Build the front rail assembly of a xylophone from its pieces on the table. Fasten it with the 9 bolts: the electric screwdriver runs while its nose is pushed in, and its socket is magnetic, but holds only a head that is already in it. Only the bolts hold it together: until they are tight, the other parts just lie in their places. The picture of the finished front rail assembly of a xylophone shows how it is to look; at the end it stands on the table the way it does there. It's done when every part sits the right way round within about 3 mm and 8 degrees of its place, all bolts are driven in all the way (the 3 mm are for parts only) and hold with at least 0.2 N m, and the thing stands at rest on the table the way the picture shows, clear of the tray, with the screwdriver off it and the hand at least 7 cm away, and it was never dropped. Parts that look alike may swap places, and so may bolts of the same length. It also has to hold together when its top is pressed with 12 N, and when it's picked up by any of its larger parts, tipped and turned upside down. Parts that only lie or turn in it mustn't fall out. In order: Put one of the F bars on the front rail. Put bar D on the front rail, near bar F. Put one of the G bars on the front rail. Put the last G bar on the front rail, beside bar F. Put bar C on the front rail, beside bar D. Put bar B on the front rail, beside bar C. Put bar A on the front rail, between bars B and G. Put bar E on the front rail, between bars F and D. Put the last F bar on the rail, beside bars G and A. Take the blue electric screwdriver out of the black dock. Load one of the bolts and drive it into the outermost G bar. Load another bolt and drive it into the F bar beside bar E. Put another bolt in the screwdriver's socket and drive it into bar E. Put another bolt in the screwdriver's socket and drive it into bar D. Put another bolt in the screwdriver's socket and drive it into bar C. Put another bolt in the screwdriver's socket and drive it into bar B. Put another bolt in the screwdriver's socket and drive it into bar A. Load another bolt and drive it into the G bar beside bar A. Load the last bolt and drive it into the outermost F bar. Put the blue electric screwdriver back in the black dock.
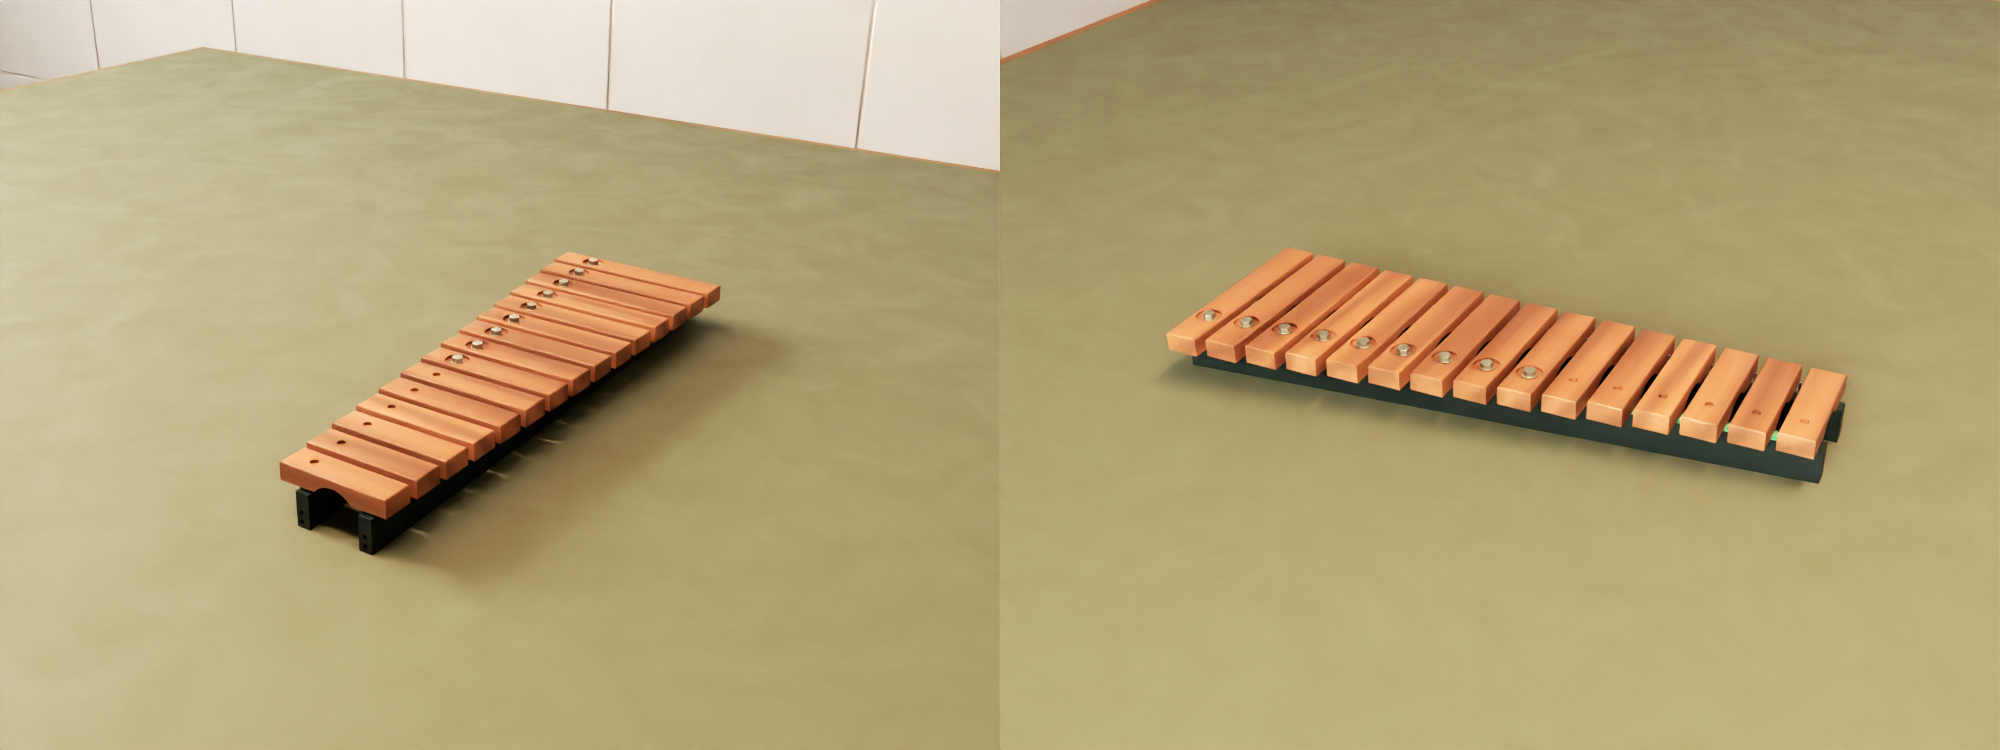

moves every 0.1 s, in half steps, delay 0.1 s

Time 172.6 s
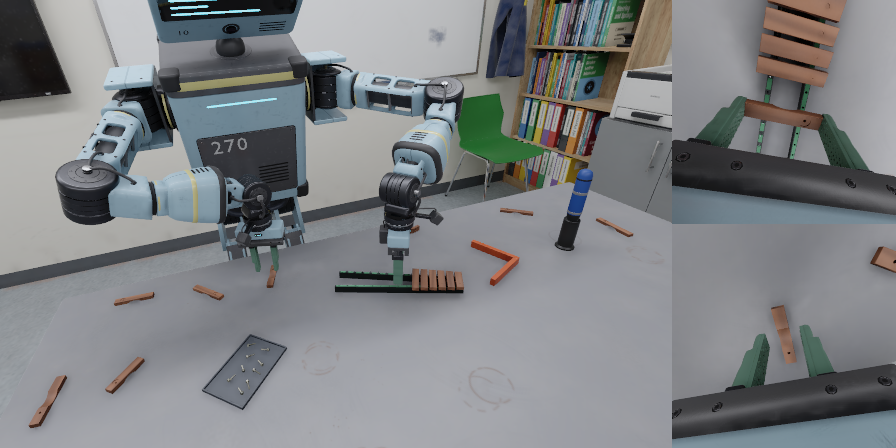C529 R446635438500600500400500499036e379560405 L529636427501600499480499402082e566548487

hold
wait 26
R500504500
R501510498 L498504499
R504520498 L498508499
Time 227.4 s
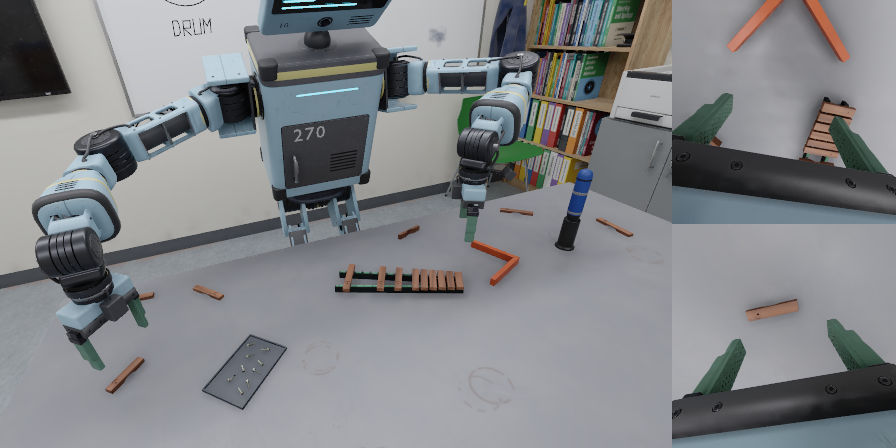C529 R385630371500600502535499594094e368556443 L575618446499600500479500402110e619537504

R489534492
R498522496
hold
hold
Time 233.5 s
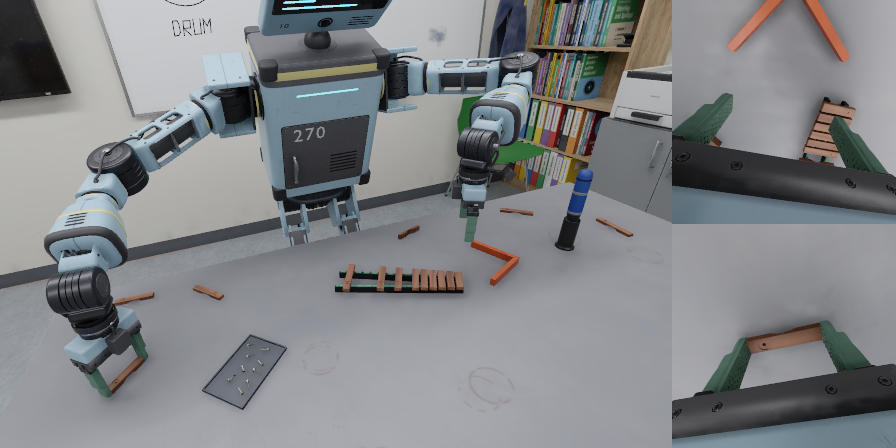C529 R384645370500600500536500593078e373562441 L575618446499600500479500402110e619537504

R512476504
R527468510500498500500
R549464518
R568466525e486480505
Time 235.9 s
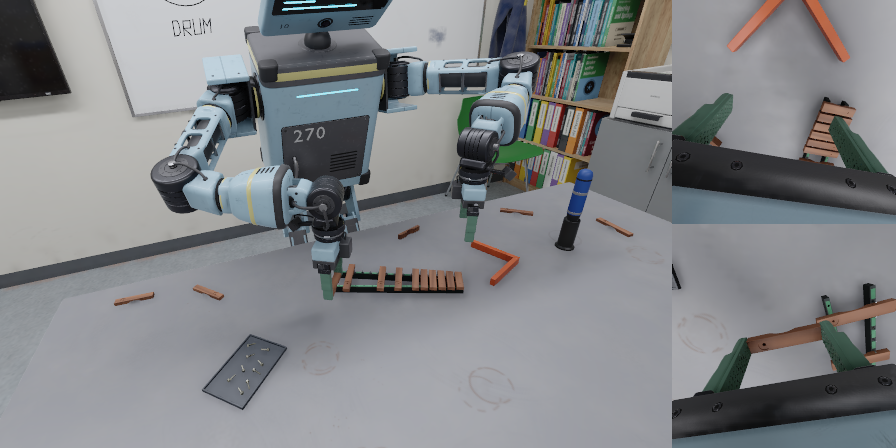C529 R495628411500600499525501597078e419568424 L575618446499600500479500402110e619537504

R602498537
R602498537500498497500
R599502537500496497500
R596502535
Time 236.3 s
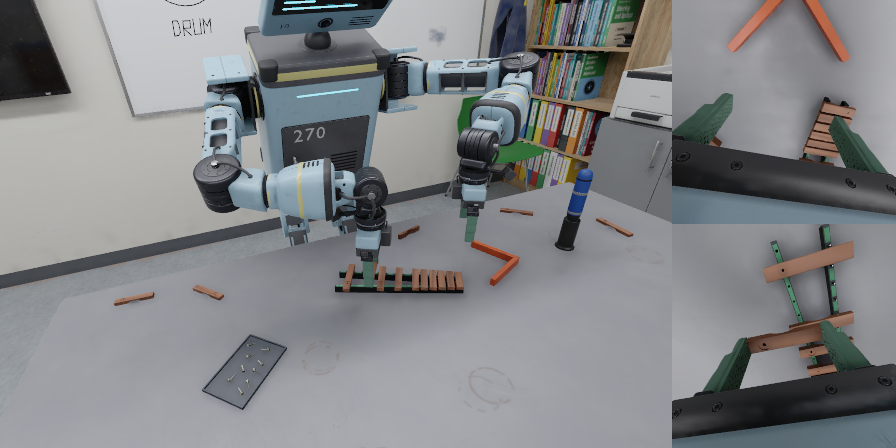C529 R517628419501600499522500597078e440569426 L575618446499600500479500402110e619537504

R584506531500498500500e585496522
R570512526
R550522516498498499500
R529532511
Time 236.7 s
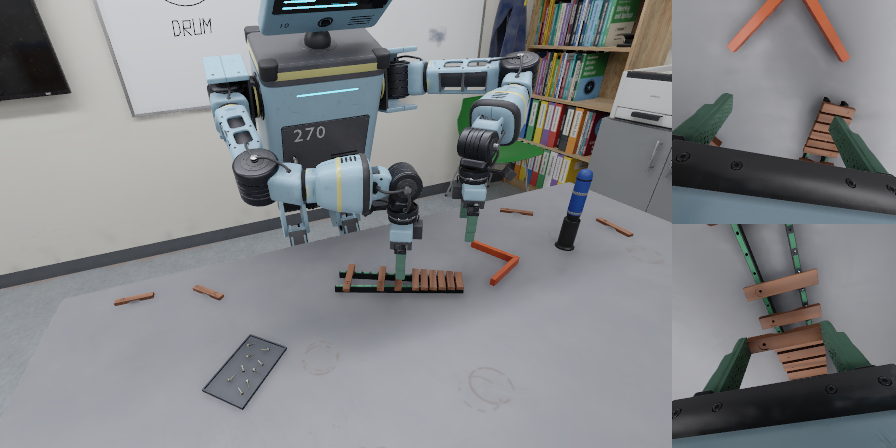C529 R532631425500600499521501598078e455569431 L575619446499600500479500402110e619537504

R514528505
R504518501
R500508500
hold
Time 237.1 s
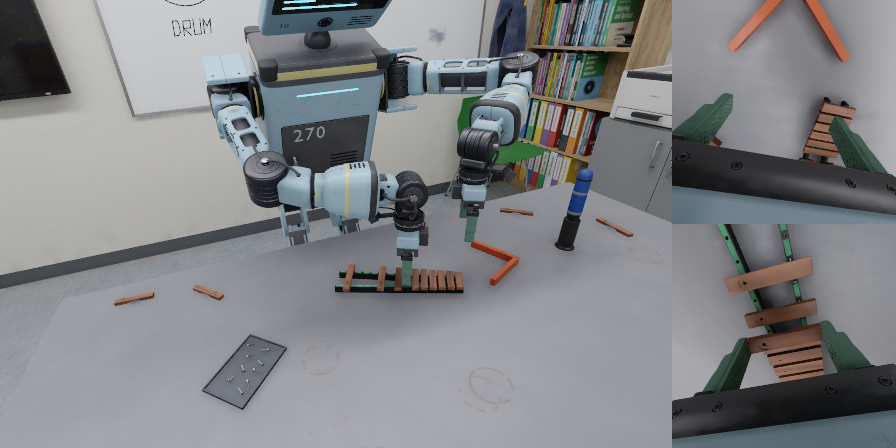C529 R534635425501600499521501598078e457571433 L575618446499600500479500402110e619537504

hold
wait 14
R500502500
R500506500
R502512501
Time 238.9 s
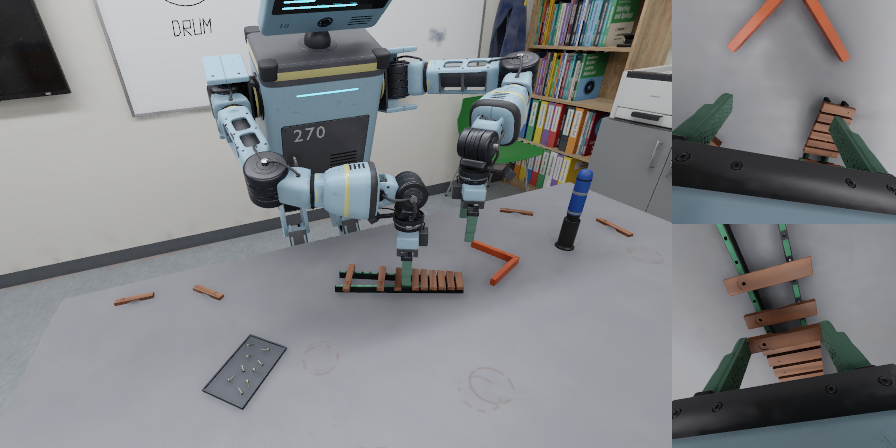C529 R534636425501600499521501598078e457571433 L575618446499600500479500402110e619537504

R502518501
R500520503
R500518500
R500514500
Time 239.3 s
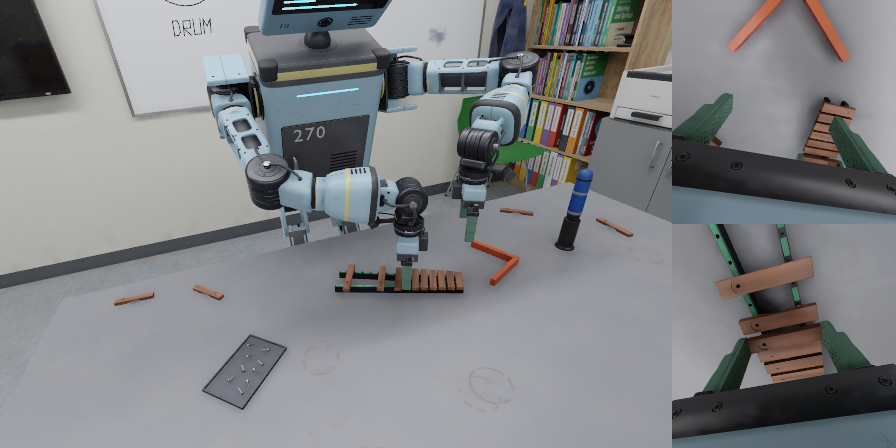C529 R534640426501600499521501598078e458573434 L575618446499600500479500402110e619537504

R500508500
R502506501
hold
R500502500502500501514
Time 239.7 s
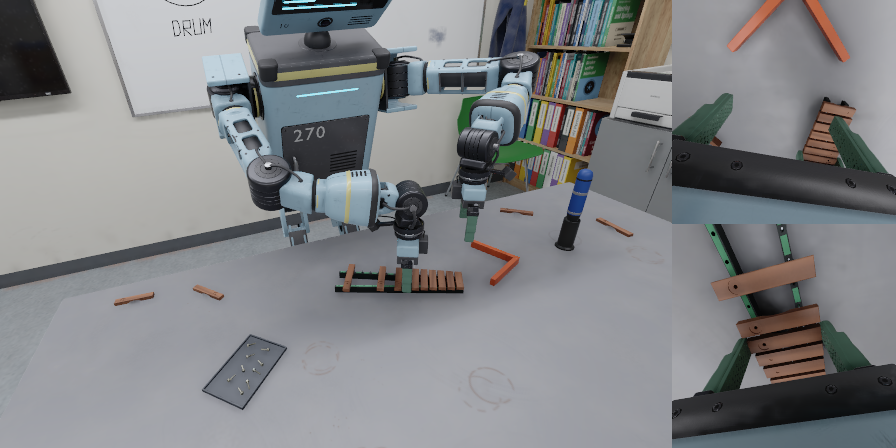C529 R534641426501600499521501598078e458574434 L575618446499600500479500402110e619537504

R500502500502500501509
R500500500500500500500
hold
R498500499
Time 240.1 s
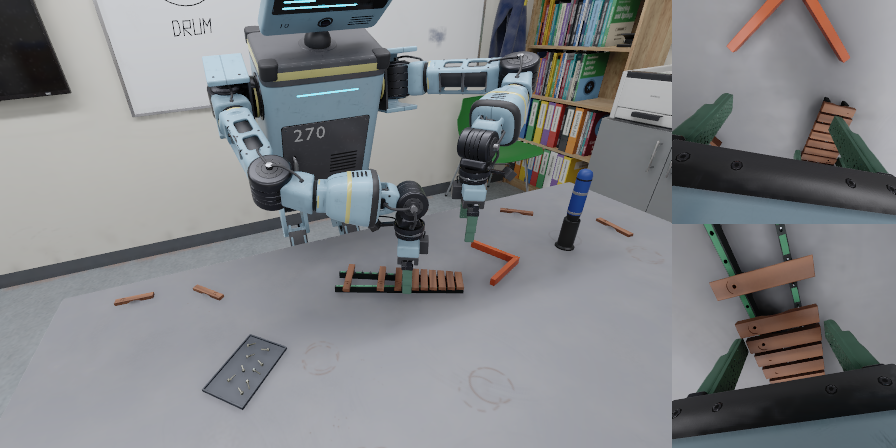C529 R534641426500600500521500598087e458574434 L575618446499600500479500402110e619537504

hold
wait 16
R500494500
R500488500
R498478499
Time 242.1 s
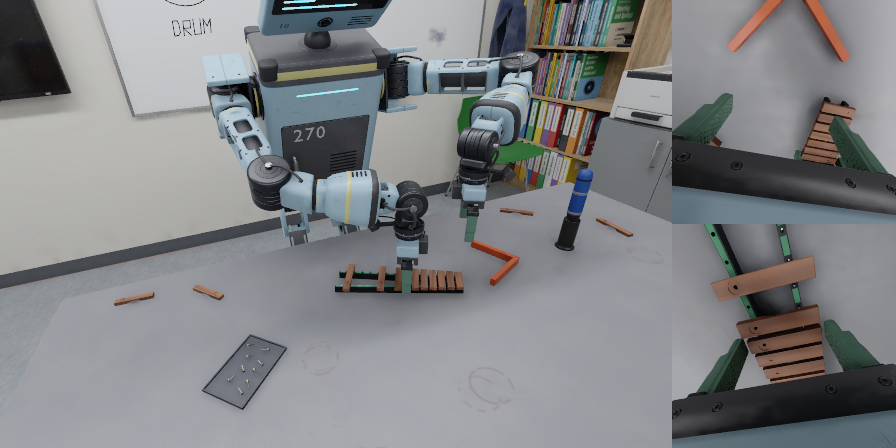C529 R534640426500600499521500598087e458573434 L575618446499600500479500402110e619537504

R494468501
R480460500500504500500
R461458499500508500503e456482473
R434464499500512500500
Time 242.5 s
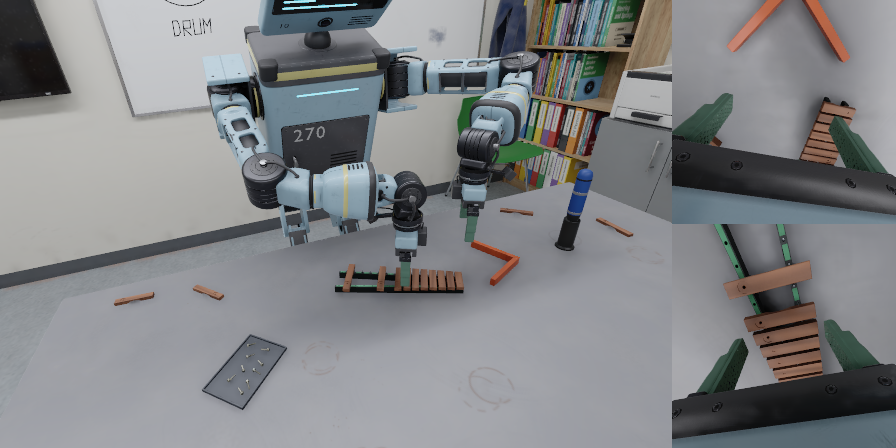C529 R531633426501600499523501597087e453570430 L575618446499600500479500402110e619537504

R414470500500516500503
R404474500502518501500
R403476501502518501500
R399478503502518501500e401492487
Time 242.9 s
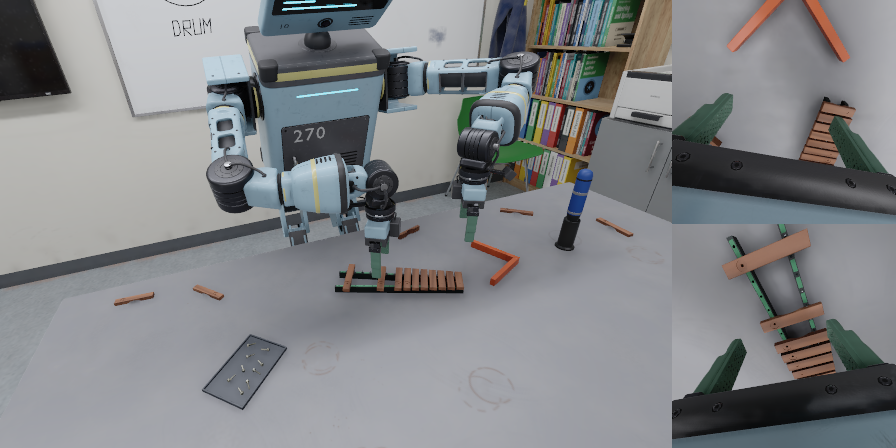C529 R513626426501600499534501594092e433570425 L575618446499600500479500402110e619537504

R396478504502520501504
R393480501502520501500
R393484501502520501500
R393490504502520501500
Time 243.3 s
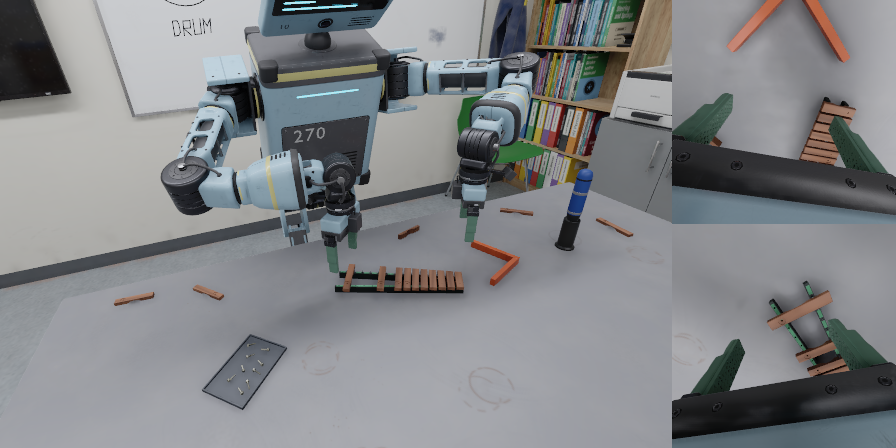C529 R490622426501600499547501588096e410568425 L575618446499600500479500402110e619537504

R393494504502520501504e395484525
R396500504502518501500
R402500503502518501500
R400502502502518501500
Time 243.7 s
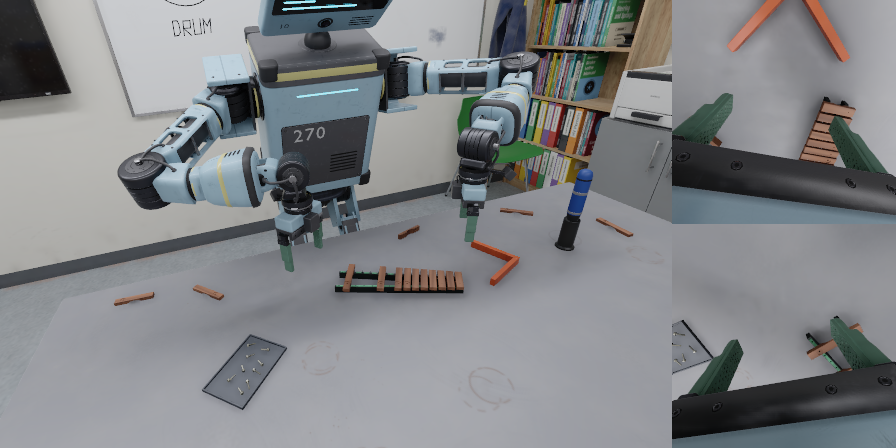C529 R467621427500600500559500580100e388565432 L575618446499600500479500402110e619537504

R396500501500518500505
R393500501500520500500
R393500501502520501500
R397500502502518501500
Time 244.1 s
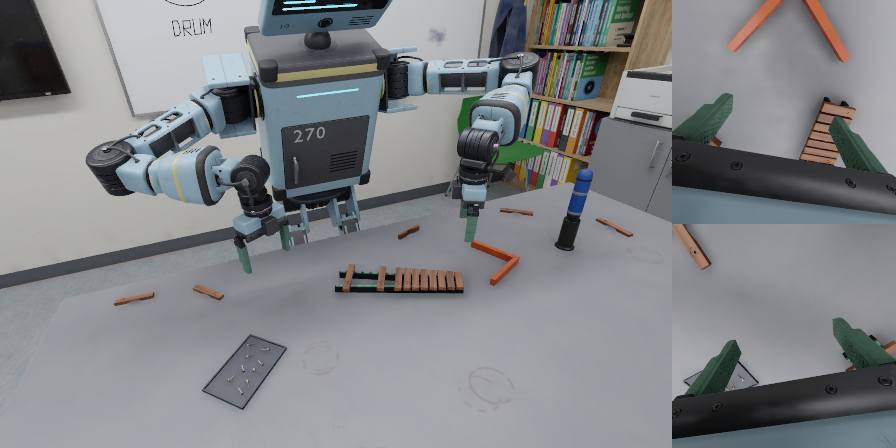C529 R444621427500600500571500571105e367558445 L575618446499600500479500402110e619537504

R400500502500518500500
R399500503500518500500
R396500504500518500504
R393502504500520500500
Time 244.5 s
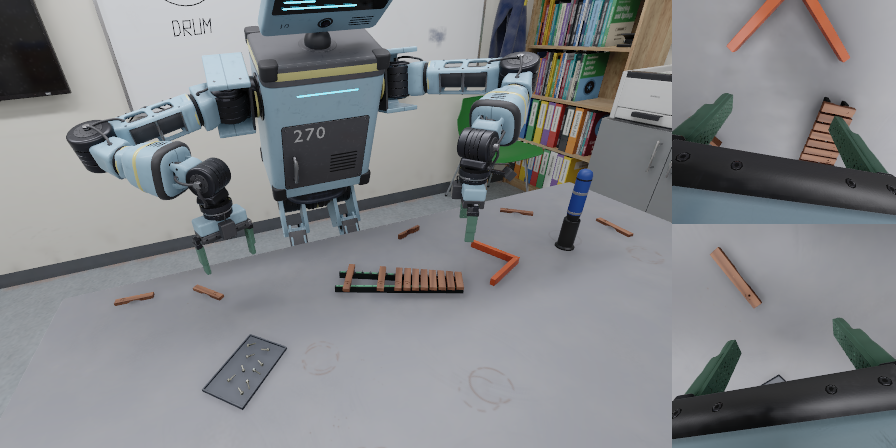C529 R422621427501600500580499560105e352548462 L575618446499600500479500402110e619537504

R392504503502520501497
R393508501500518503500
R394512503499520502500
R398514501500520500500e483466557
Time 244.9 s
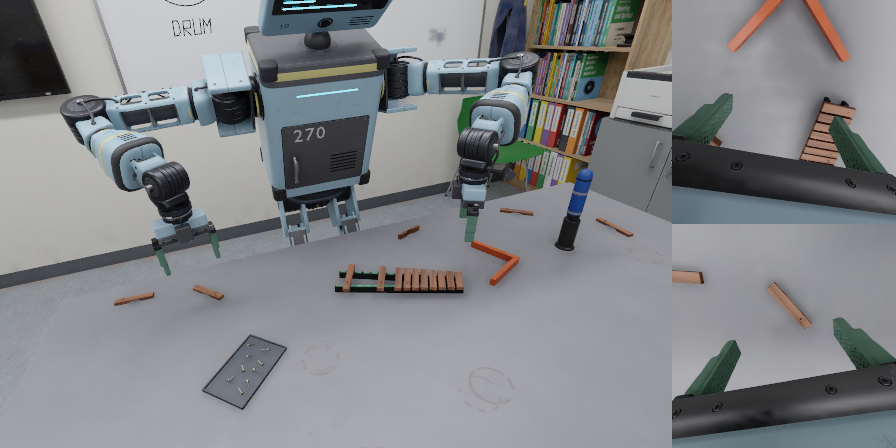C529 R399622428500600500588500548106e345537477 L575618446499600500479500402110e619537504

R402514499500518500500
R402514499500518500500
R397514502502518501500
R403520501502518501500
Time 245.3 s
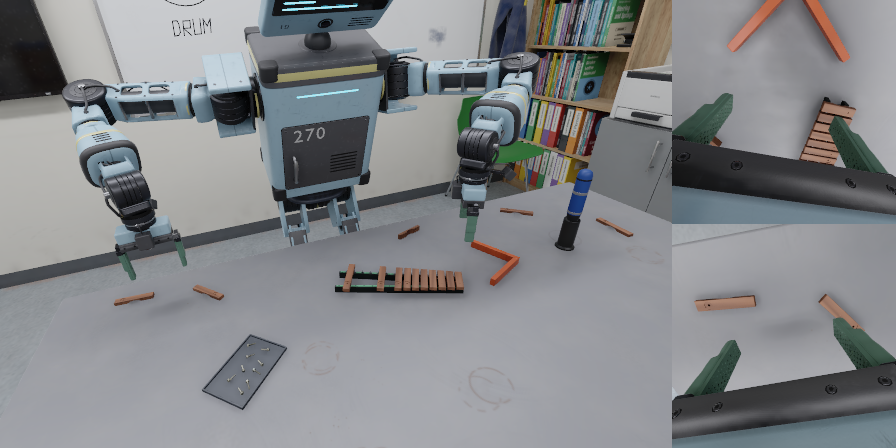C529 R377625428500600501594499535106e343531486 L575618446499600500479500402110e619537504

R416528501499514502500
R440532501499510502500
R462532502500508500500
R483528500
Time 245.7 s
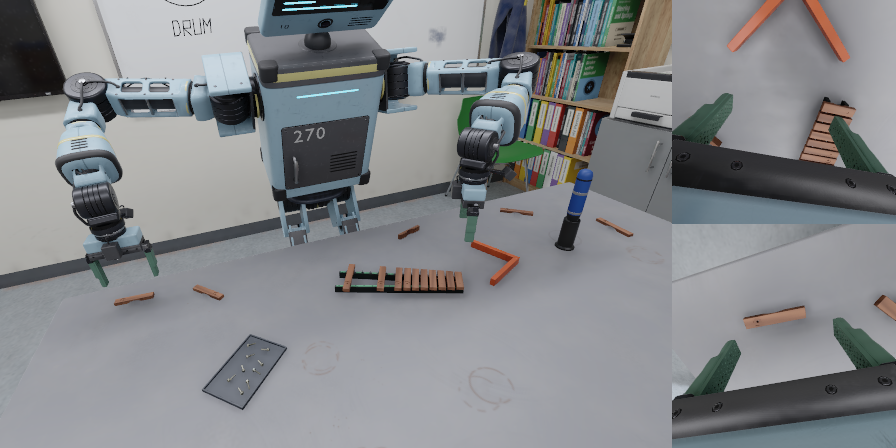C529 R361631428500600501597500526106e343531487 L575618446499600500479500402110e619537504

R494522501
R500514500
hold
hold
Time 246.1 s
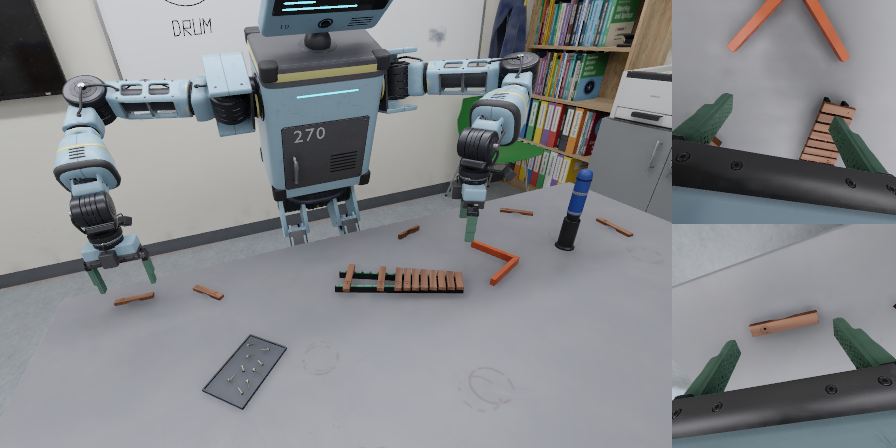C529 R360635428500600501597499525106e343532486 L575618446499600500479500402110e619537504

hold
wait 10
R500506500
R500514500
R501526498
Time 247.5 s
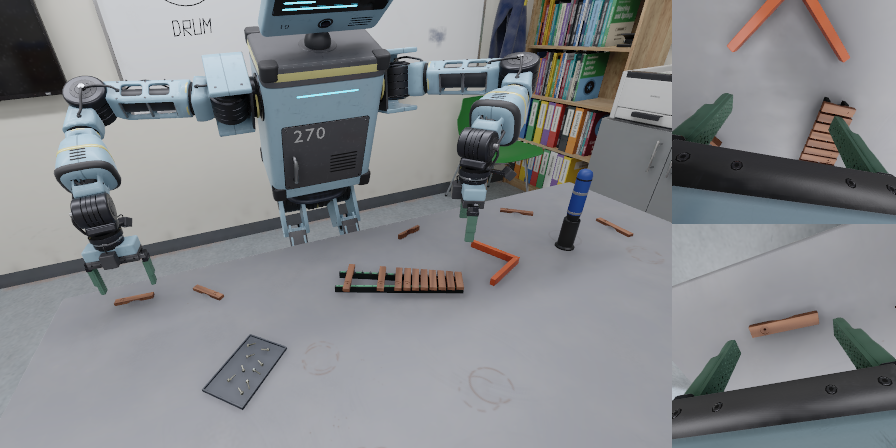C529 R360637428500600501597500524106e343532485 L575618446499600500479500402110e619537504

R501534498
R500536500
R498532499499500502500
R500522500
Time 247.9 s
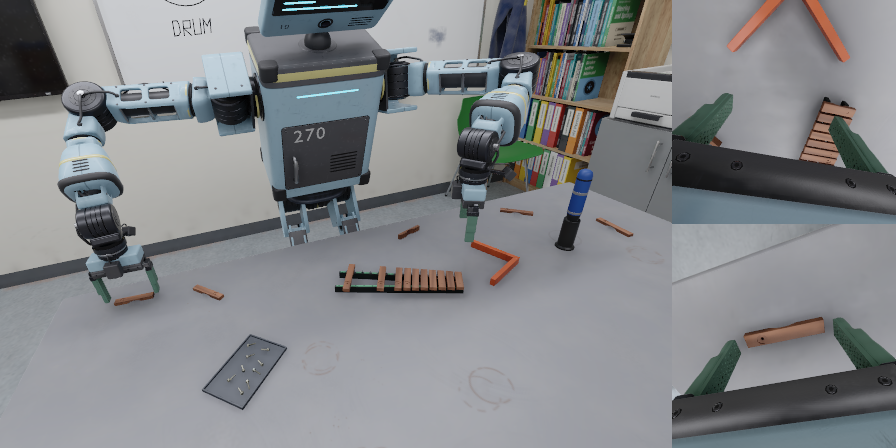C529 R360644428500600501597500525106e344536481 L575618446499600500479500402110e619537504

R500512500
R500506500
hold
hold
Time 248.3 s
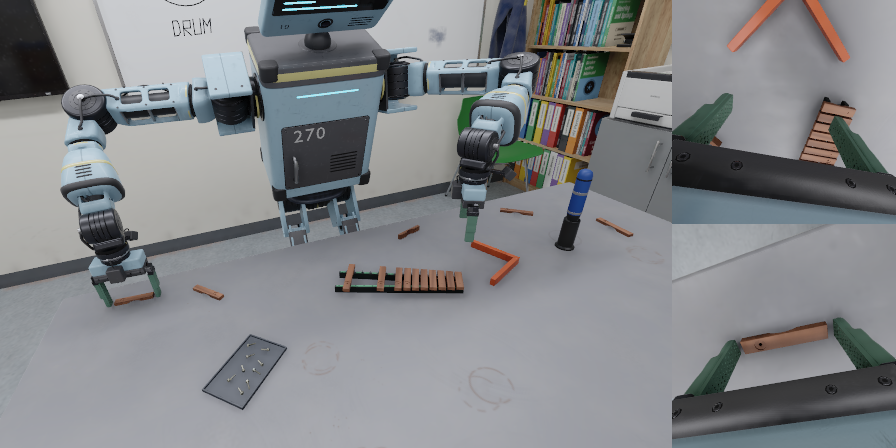C529 R360646428500600500597500525106e344536480 L575618446499600500479500402110e619537504

R500500500500500500477
hold
hold
hold
hold
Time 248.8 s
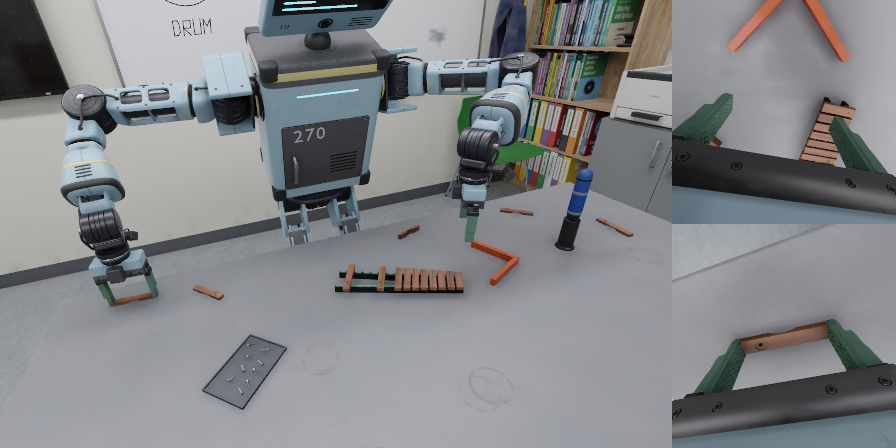C529 R360646428500600500597500525091e344536480 L575618446499600500479500402110e619537504

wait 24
R500498500
R500492500
R503484500
R514474501501498498500
R529468501502494497500e497496515
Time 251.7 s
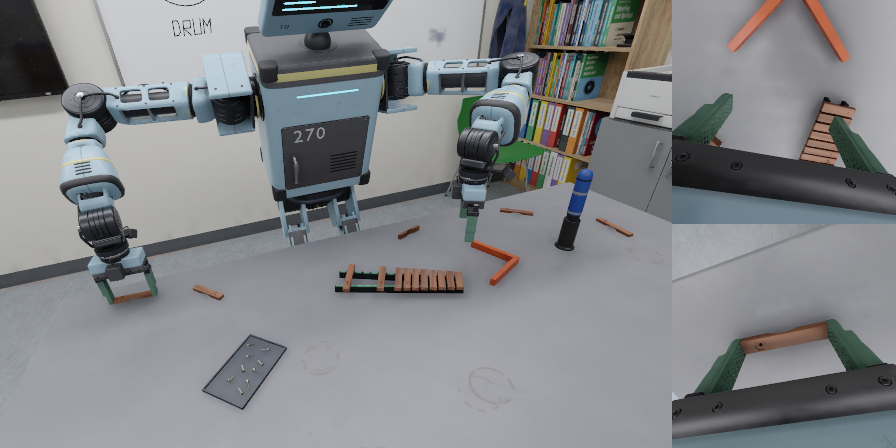C529 R361642428500600501597500525091e344535482 L575618446499600500479500402110e619537504

R554464500505490494500
R579466500504488491500
R596468503505484489500
R606470503507480490500
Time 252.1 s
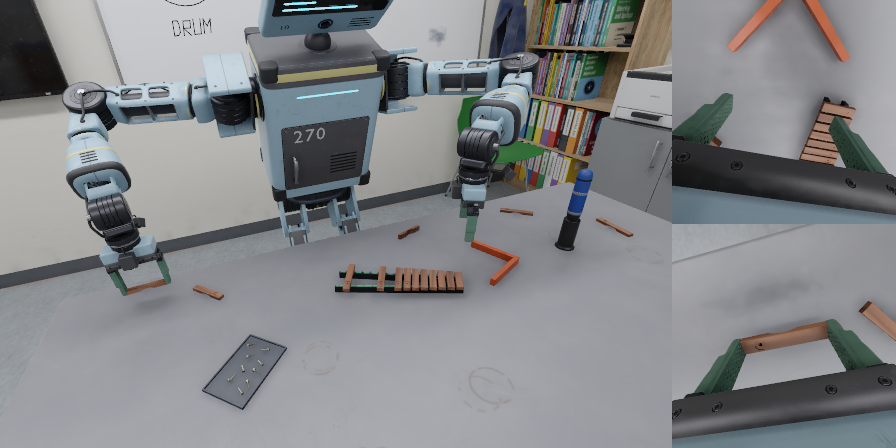C529 R376635428506600504594493534091e344535482 L575618446499600500479500402110e619537504

R608472501507480490500
R608474501507480490500
R609478502506480492500
R609484502505478494500
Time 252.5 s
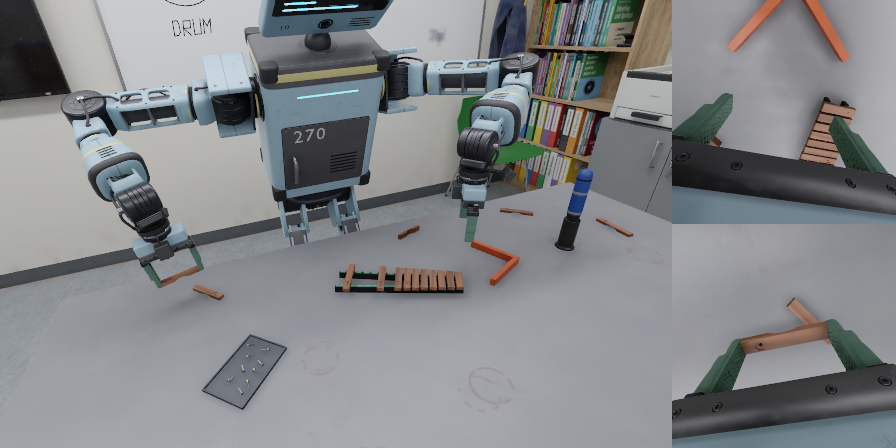C529 R400629429511599510587486547091e346541474 L575618446499600500479500402110e619538504

R609490502504478495500
R611496504504478495500e536540433
R610500501501478496500
R610500498500476497500
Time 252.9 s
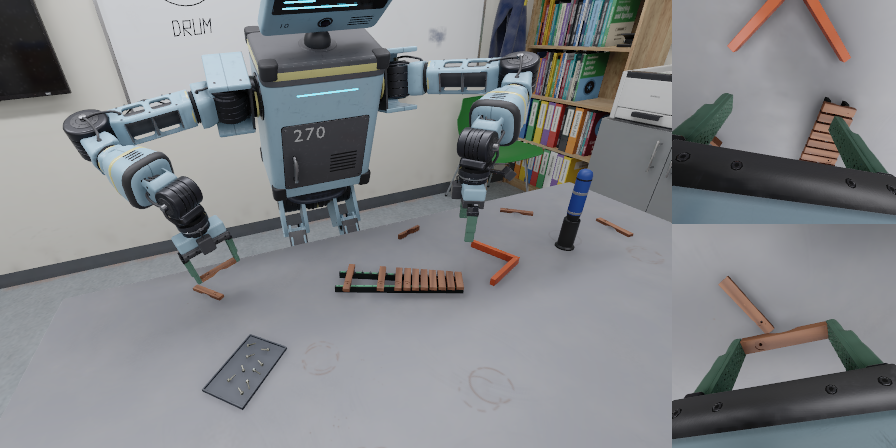C529 R424627429512598514577482561091e354550460 L575618446499600500479500402110e619536504

R609504502501476498500e562546421
R609500500500478497500
R606500500498478499500
R604498499496476499500
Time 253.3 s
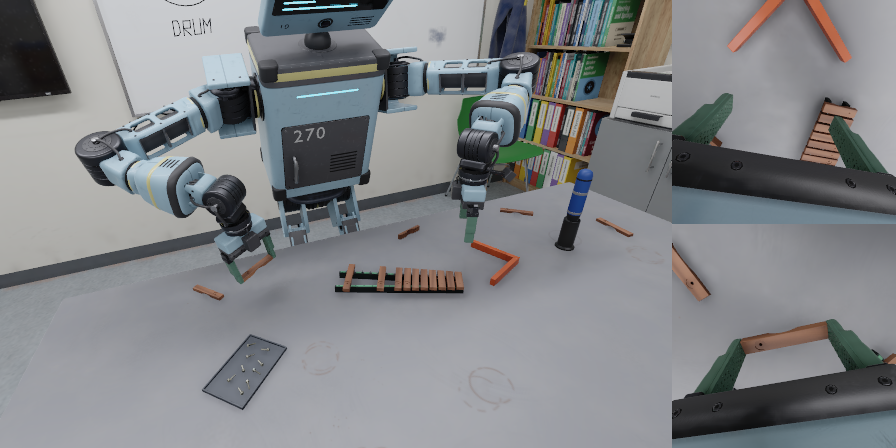C529 R448628430510598516565481574091e369560443 L575618446499600500479500402110e619537504

R602500502494476501500
R603500501494478501500
R606502500493476503500e605520447
R609502500493476503500
